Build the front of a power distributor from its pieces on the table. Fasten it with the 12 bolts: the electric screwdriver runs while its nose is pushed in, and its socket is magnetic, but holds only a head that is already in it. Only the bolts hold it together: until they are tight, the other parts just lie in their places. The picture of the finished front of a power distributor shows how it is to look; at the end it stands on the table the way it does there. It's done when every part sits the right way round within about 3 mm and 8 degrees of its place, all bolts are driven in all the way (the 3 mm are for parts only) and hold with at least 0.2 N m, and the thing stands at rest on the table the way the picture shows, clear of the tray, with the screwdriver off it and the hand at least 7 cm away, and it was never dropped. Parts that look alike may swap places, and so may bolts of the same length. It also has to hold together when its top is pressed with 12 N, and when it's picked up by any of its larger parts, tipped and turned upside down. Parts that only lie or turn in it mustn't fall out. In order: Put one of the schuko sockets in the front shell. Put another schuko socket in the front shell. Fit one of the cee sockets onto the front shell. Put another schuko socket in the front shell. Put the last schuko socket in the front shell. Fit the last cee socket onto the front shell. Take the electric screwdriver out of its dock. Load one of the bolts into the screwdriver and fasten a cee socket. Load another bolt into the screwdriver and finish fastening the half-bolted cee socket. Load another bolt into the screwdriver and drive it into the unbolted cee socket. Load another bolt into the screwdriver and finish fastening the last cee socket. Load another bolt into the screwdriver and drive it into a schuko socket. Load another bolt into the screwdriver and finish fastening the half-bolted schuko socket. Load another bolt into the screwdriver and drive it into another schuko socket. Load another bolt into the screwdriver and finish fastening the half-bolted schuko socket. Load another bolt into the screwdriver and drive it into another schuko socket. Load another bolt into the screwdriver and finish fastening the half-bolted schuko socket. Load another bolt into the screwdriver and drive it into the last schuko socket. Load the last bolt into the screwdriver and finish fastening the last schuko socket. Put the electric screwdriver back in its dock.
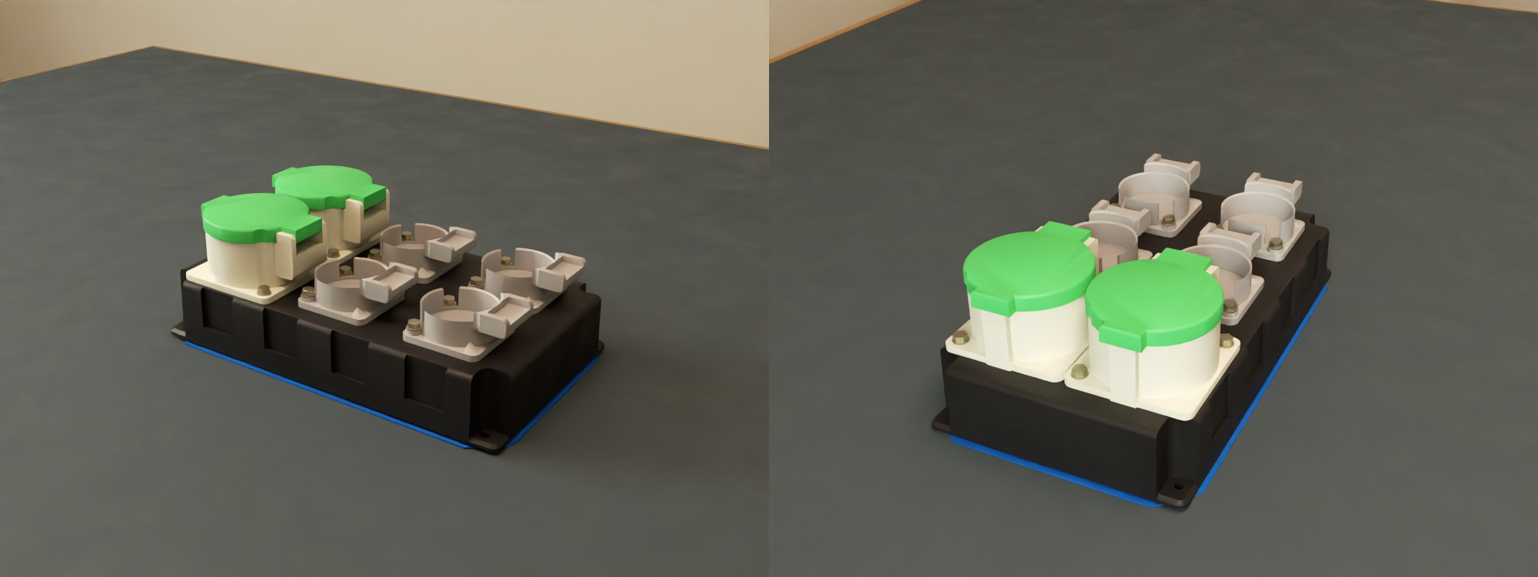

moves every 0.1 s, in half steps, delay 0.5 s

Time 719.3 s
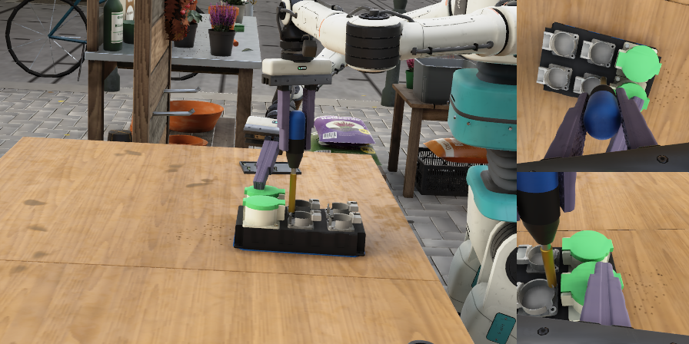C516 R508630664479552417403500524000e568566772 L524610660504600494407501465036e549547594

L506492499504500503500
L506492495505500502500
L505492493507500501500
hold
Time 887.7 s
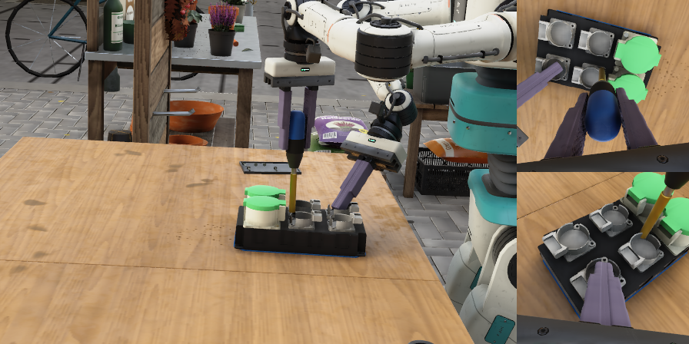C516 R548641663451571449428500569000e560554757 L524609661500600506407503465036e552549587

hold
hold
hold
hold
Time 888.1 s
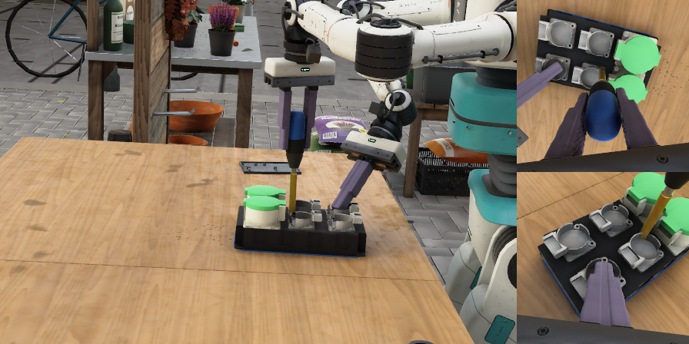C516 R548641663451571449428500569000e560554757 L524609661501600506407503465036e552549587

hold
hold
hold
hold
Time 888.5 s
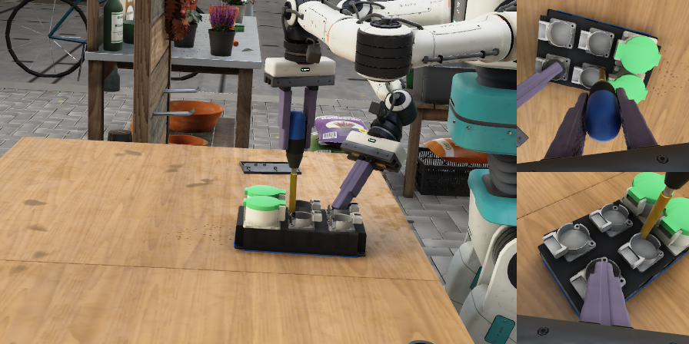C516 R548641663451571449428500569000e560554757 L524609661500600506407503465036e552549587

hold
hold
hold
hold
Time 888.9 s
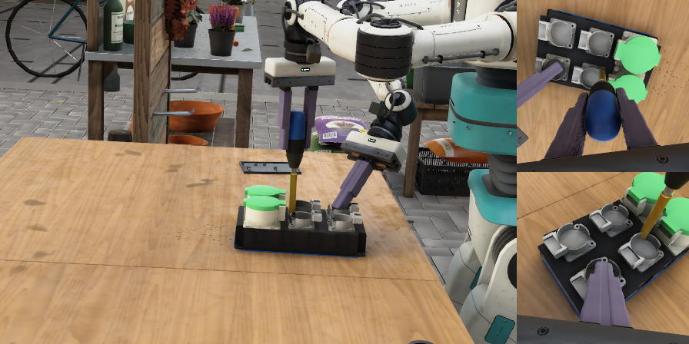C516 R548641663451571449428500569000e560554757 L524609661500600506407503464036e552549587

hold
hold
L497496499
L497494499
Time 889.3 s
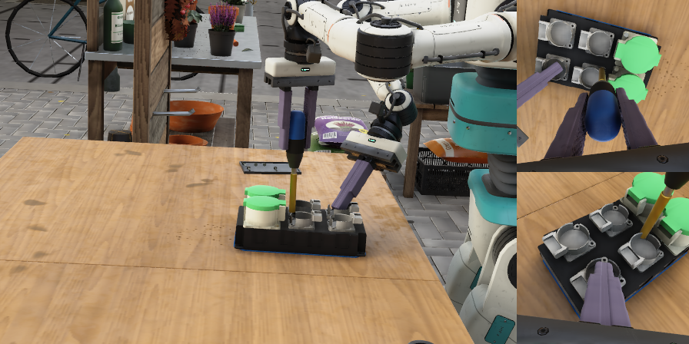C516 R548641663451571449428500569000e560554757 L524609661500600506407502465036e552549587

L497490499
L498488501
hold
hold
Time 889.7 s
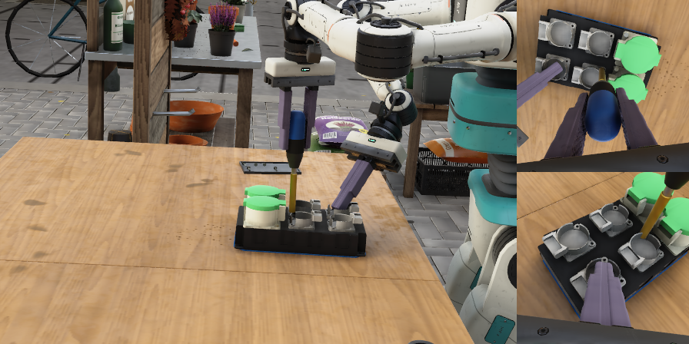C516 R548641663451571449428500569000e560554757 L524609661500600506407502465036e552549587

hold
hold
hold
hold
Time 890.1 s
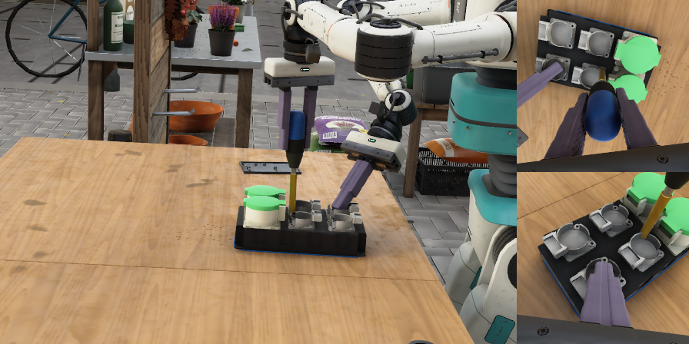C516 R548641663451571449428500569000e560554757 L524609661501600506407503465036e552549587

hold
hold
hold
hold
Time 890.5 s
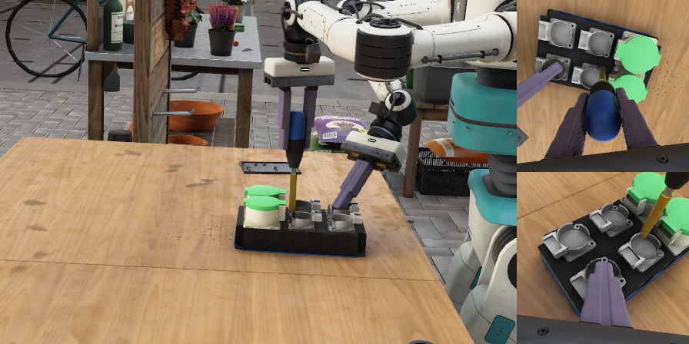C516 R548641663451571449428501569000e560554757 L524609661501600506407503465036e552549587

hold
hold
hold
hold
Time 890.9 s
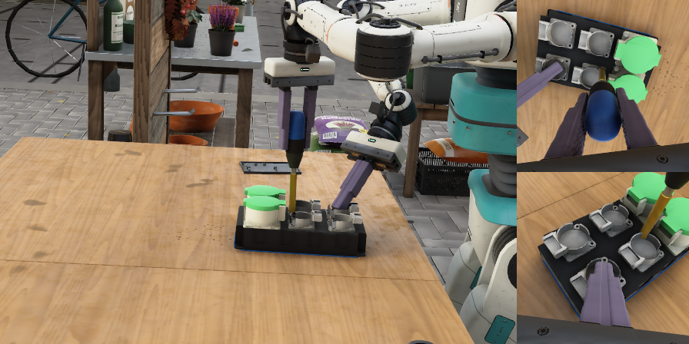C516 R548641663451571449428501569000e560554757 L524609661501600506407503465036e552549587

hold
hold
hold
hold
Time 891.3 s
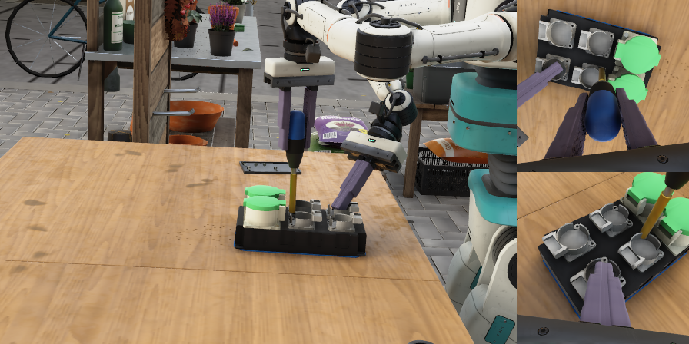C516 R548641663451571449428501569000e560554757 L524609661501600506407503465036e552549587

hold
hold
hold
hold
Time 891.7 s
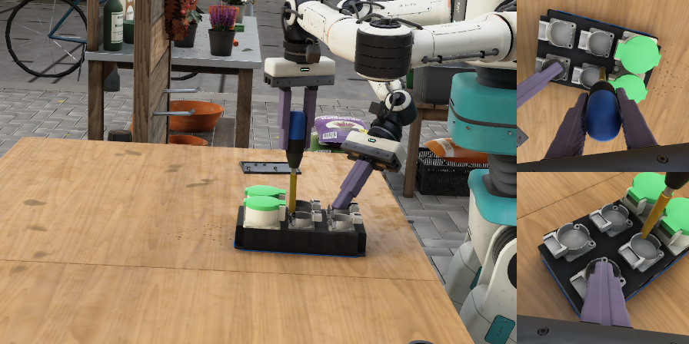C516 R548641663451571449428500569000e560554757 L524609661501600506407503465036e552549587

hold
hold
hold
hold
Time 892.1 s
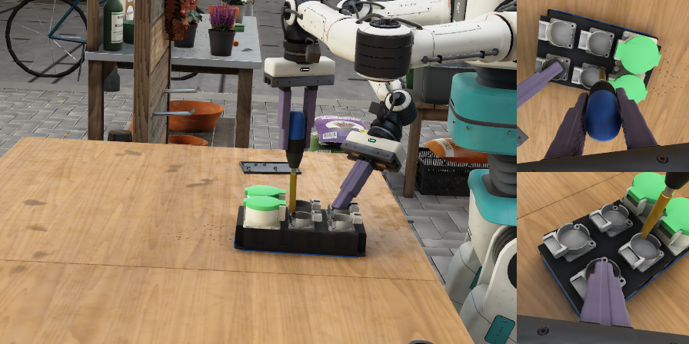C516 R548641663451571449428501569000e560554757 L524609661501600506407503465036e552549587

hold
hold
hold
hold
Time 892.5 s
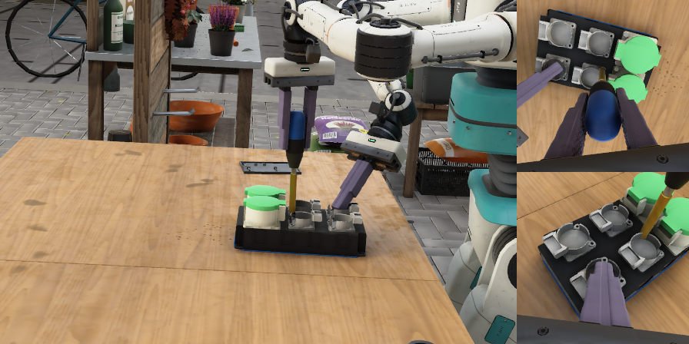C516 R548641663451571449428500569000e560554757 L524609661501600506407503465036e552549587

hold
hold
hold
hold
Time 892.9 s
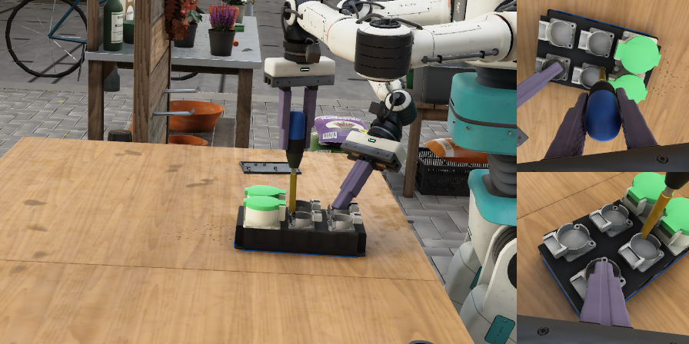C516 R548641663451571449428500569000e560554757 L524609661501600506407503465036e552549587

hold
hold
hold
hold
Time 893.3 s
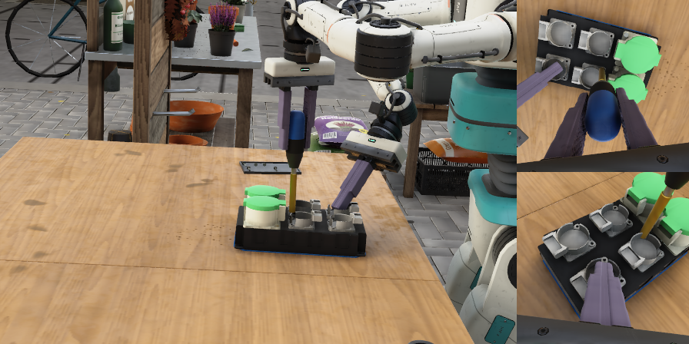C516 R548641663451571449428500569000e560554757 L524609661501600506407503465036e552549587

hold
hold
hold
hold
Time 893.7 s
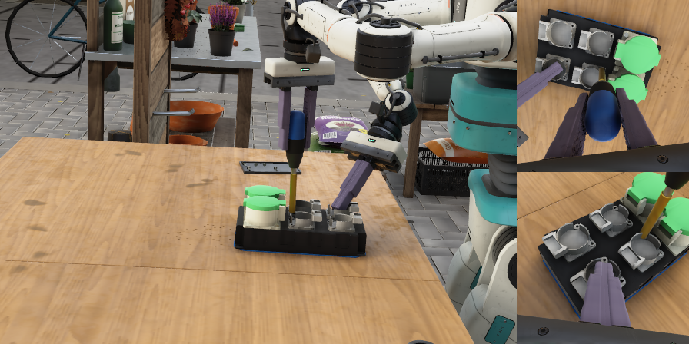C516 R548641663451571449428500569000e560554757 L524609661501600506407503465036e552549587

hold
hold
hold
hold
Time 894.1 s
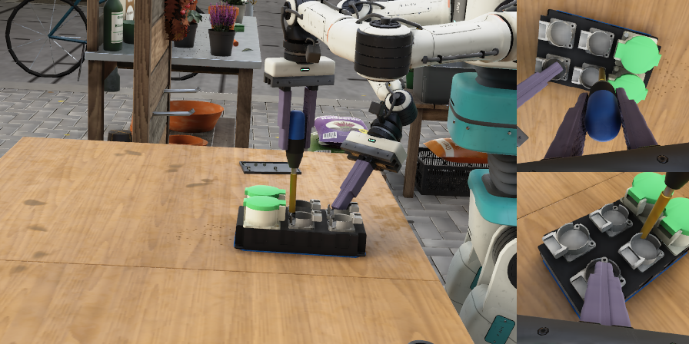C516 R548641663451571449428501569000e560554757 L524609661501600506407503465036e552549587

hold
hold
hold
hold
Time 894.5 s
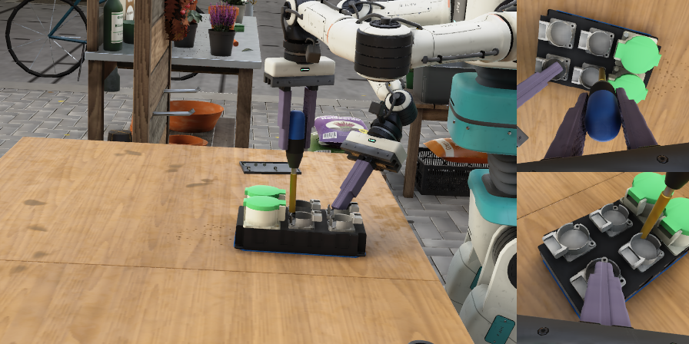C516 R548641663451571449428501569000e560554757 L524609661501600506407503465036e552549587

hold
hold
hold
hold
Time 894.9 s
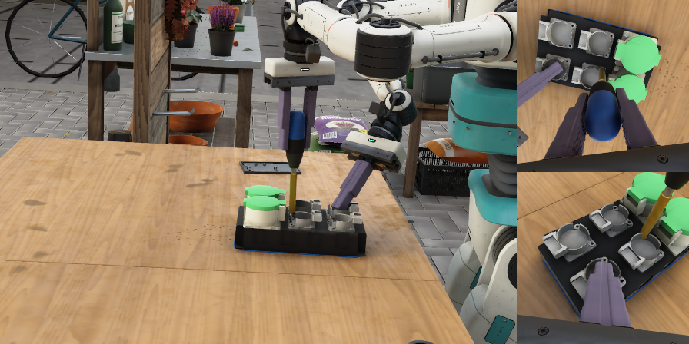C516 R548641663451571449428501569000e560554757 L524609661501600506407503465036e552549587

hold
hold
hold
hold
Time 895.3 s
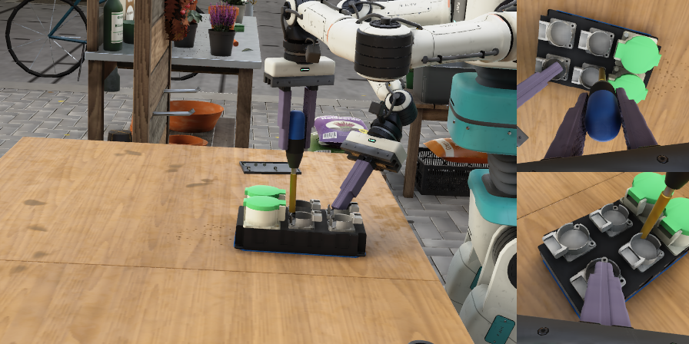C516 R548641663451571449428501569000e560554757 L524609661501600506407503465036e552549587

hold
hold
hold
hold
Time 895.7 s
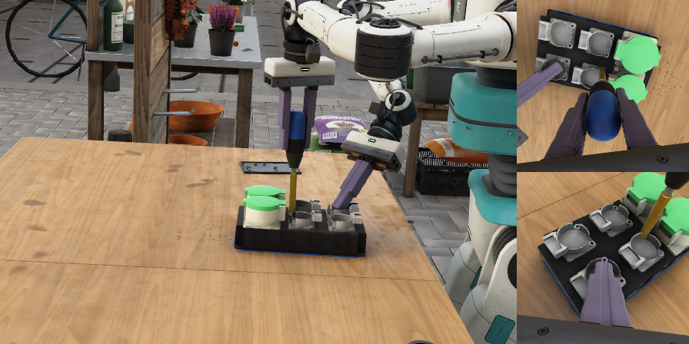C516 R548641663451571449428501569000e560554757 L524609661501600506407503465036e552549587

hold
hold
hold
hold
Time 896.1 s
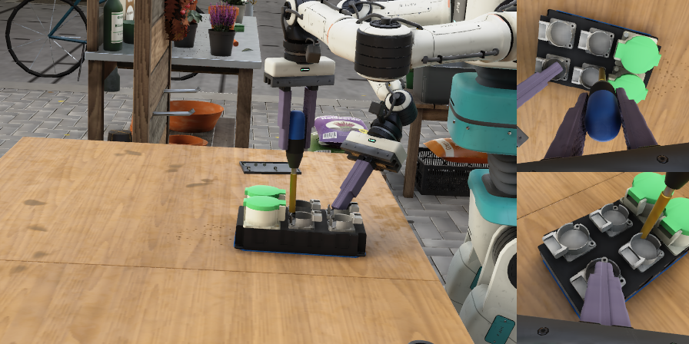C516 R548641663451571449428501569000e560554757 L524609661501600506407503465036e552549587

hold
hold
hold
hold
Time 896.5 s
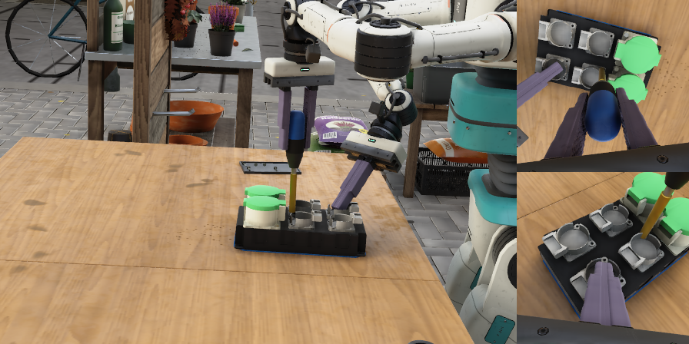C516 R548641663451571449428501569000e560554757 L524609661501600506407503465036e552549587

hold
hold
hold
hold
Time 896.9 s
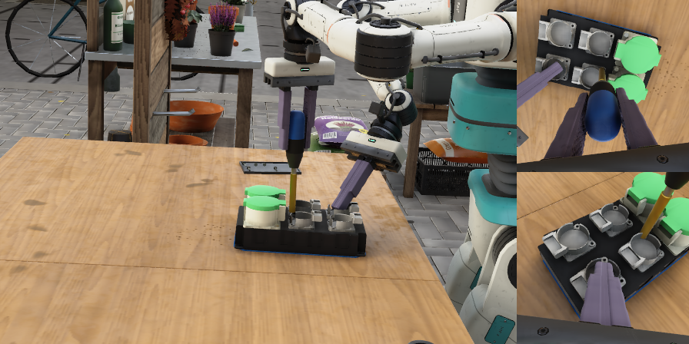C516 R548641663451571449428501569000e560554757 L524609661501600506407503465036e552549587

hold
hold
hold
hold
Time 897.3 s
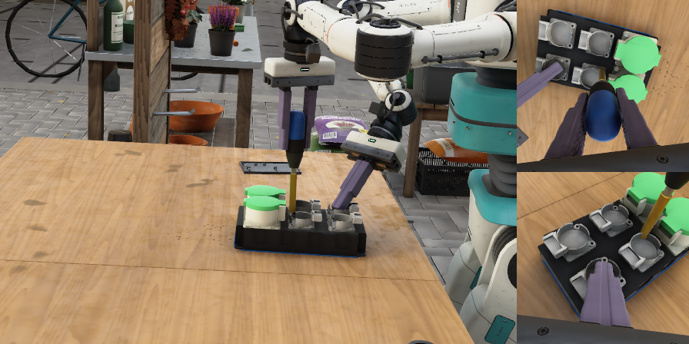C516 R548641663451571449428501569000e560554757 L524609661501600506407503465036e552549587

hold
hold
hold
hold
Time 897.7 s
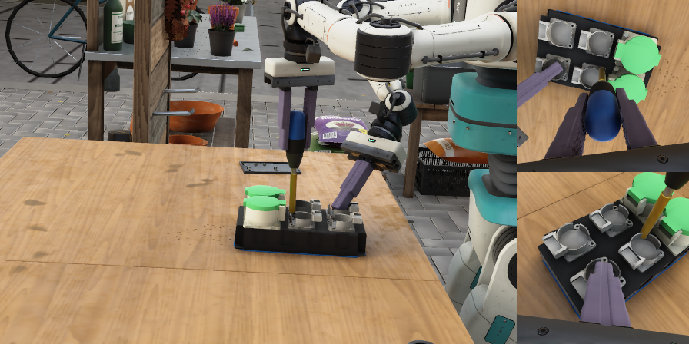C516 R548641663451571449428501569000e560554757 L524609661501600506407503465036e552549587

hold
hold
hold
hold
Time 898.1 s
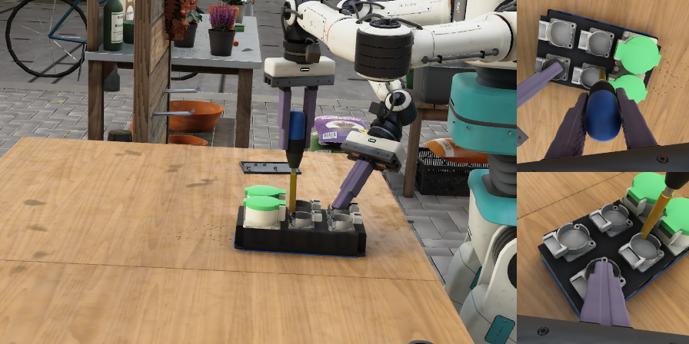C516 R548641663451571449428501569000e560554757 L524609661501600506407503465036e552549587

hold
hold
hold
hold
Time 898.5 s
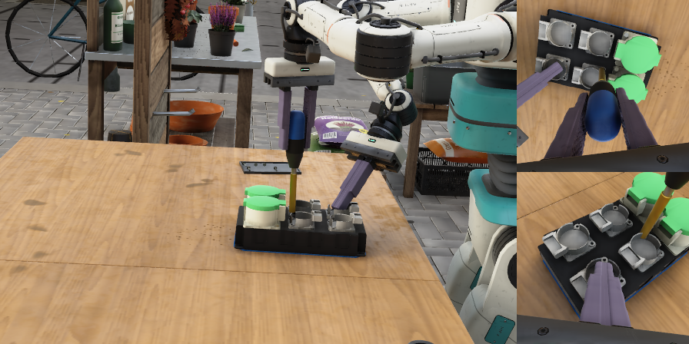C516 R548641663451571449428501569000e560554757 L524609661501600506407503465036e552549587

hold
hold
hold
hold
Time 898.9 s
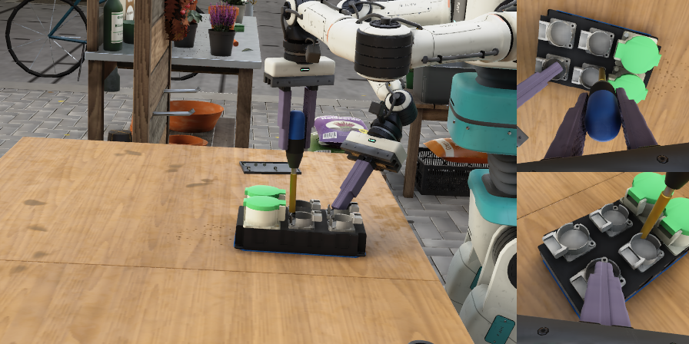C516 R548641663451571449428501569000e560554757 L524609661501600506407503465036e552549587

hold
hold
hold
hold
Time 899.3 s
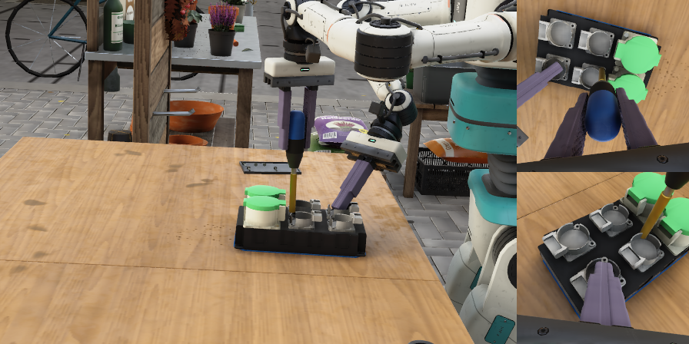C516 R548641663451571449428501569000e560554757 L524609661501600506407503465036e552549587

hold
hold
hold
hold
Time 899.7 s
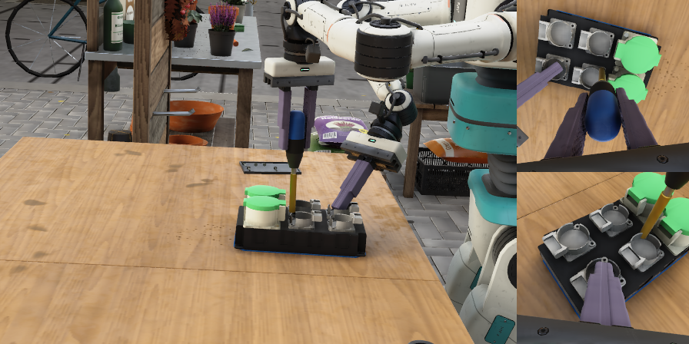C516 R548641663451571449428501569000e560554757 L524609661501600506407503465036e552549587

hold
hold
hold
hold
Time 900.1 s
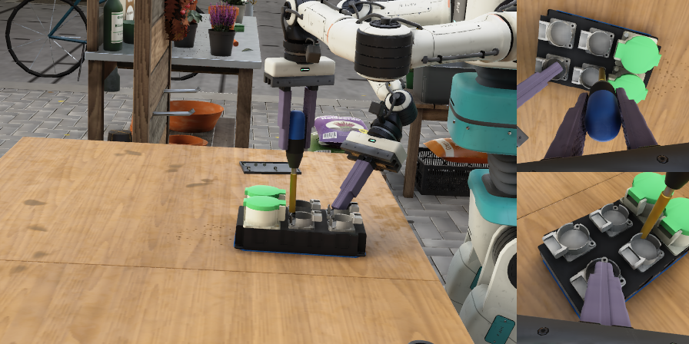C516 R548641663451571449428501569000e560554757 L524609661501600506407503465036e552549587

hold
hold
hold
L497488499501500502500
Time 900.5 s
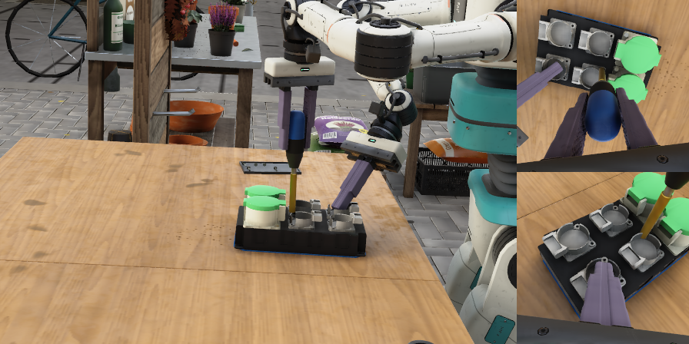C516 R548641663451571449428501569000e560554757 L524609661501600506407503465036e552549587

L494490501500500496500
L490490503498500492500
L488492504497500490500
L491492504497500490500
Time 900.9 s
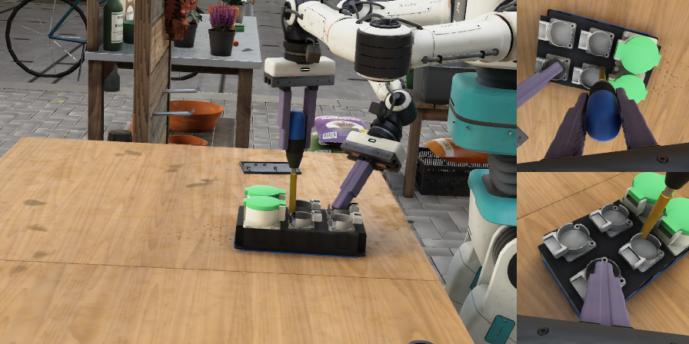C516 R548641663451571449428501569000e560554757 L524609661501600506407503465036e552549587

L495492503
hold
hold
hold
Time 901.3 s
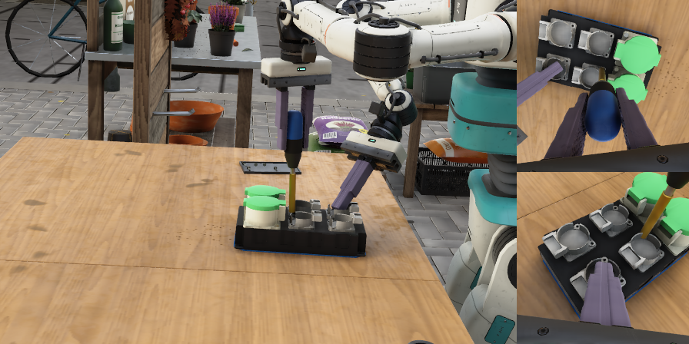C516 R548641663451571449428500569000e560554757 L523609661504600505407505464036e551549589

hold
hold
hold
hold
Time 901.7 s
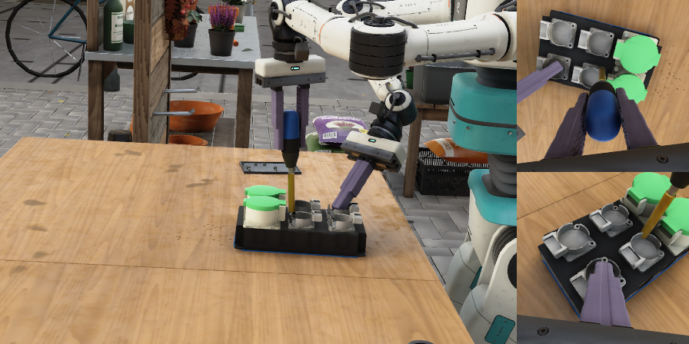C516 R548641663451571449428500569000e560554757 L522609661507600504407508464036e550549591

hold
hold
hold
hold
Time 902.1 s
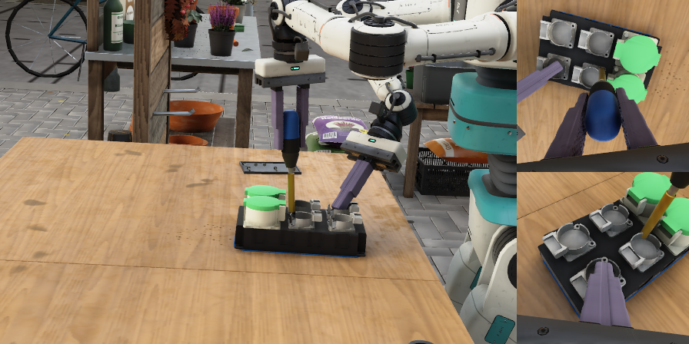C516 R548641663451571449428500569000e560554757 L522609661507600504407508464036e550549591

hold
hold
hold
hold
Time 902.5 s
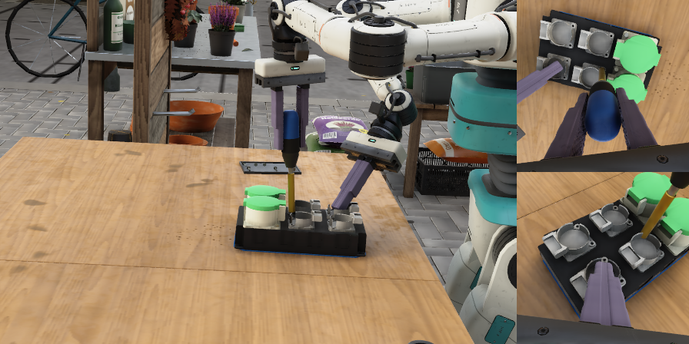C516 R548641663451571449428500569000e560554757 L522609661507600504407508464036e550549591

hold
hold
hold
hold
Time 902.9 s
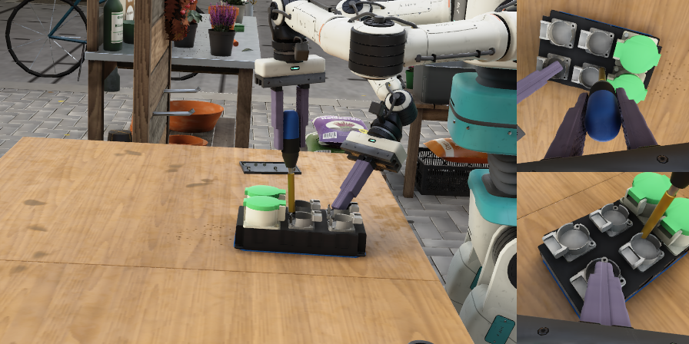C516 R548641663451571449428500569000e560554757 L522609661507600504407508464036e550549591

hold
hold
hold
hold
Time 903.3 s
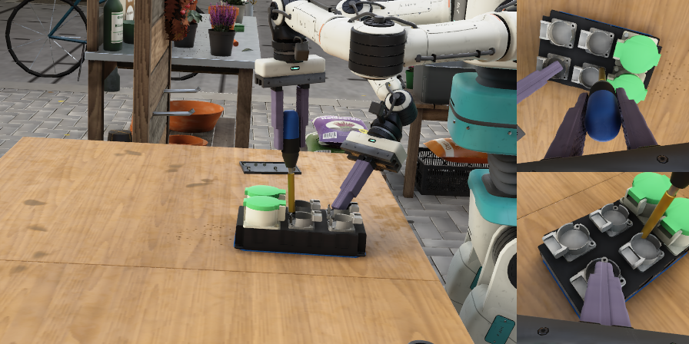C516 R548641663451571449428500569000e560554757 L522609661507600504407508464036e550549591

hold
hold
hold
hold
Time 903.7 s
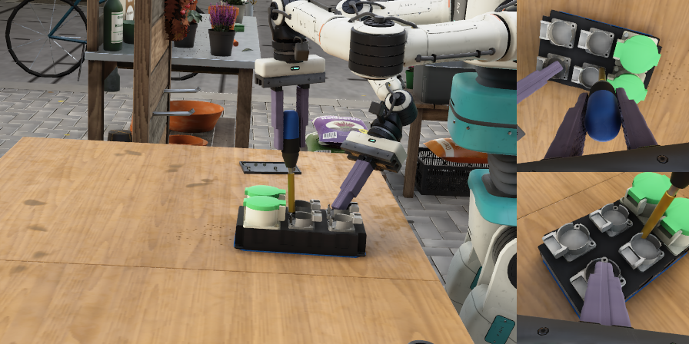C516 R548641663451571449428500569000e560554757 L522609661507600504407508464036e550549591

hold
hold
hold
hold
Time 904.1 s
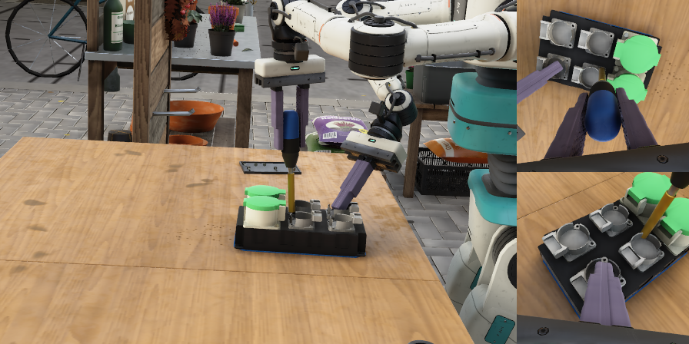C516 R548641663451571449428500569000e560554757 L522609661507600504407508464036e550549591

hold
hold
hold
hold
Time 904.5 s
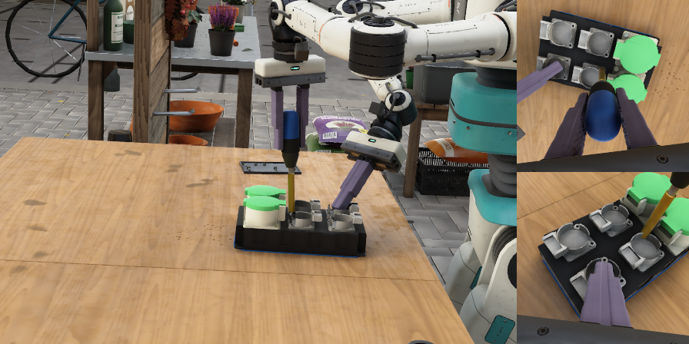C516 R548641663451571449428500569000e560554757 L522609661507600504407508464036e550549591

hold
hold
hold
L497492499503498496500
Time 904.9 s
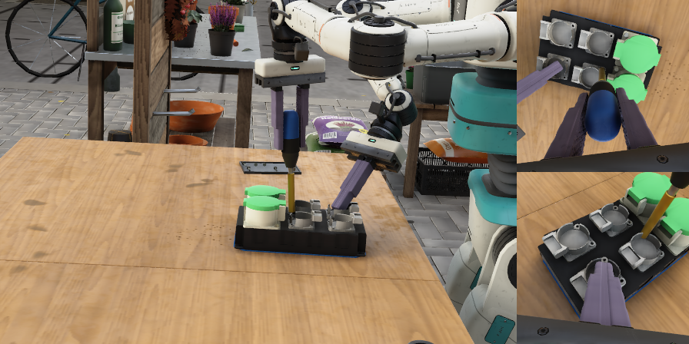C516 R548641663451571449428500569000e560554757 L522609661507600504407508464036e550549591

L495492498504498494500
L492492497503500492500
L491492495505500491500
L488492495505500491500
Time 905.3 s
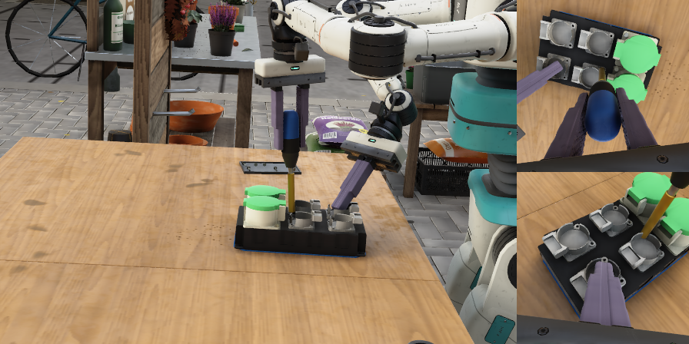C516 R548641663451571449428500569000e560554757 L522609661507600504407508464036e550549591

L488492495504498489500
L487492495504498489500
hold
L492490497
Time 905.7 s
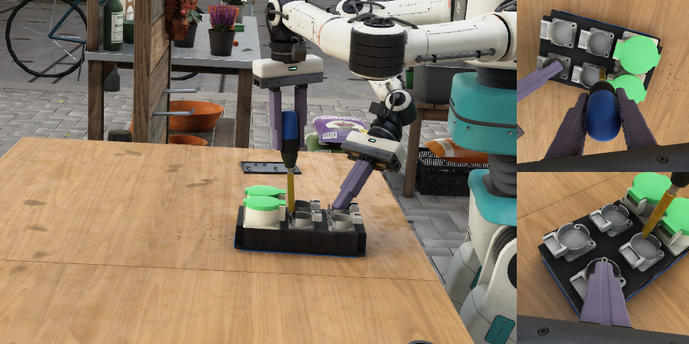C516 R548641663451571449428500569000e560554757 L521609661509600505407510464036e550549591

hold
hold
hold
hold
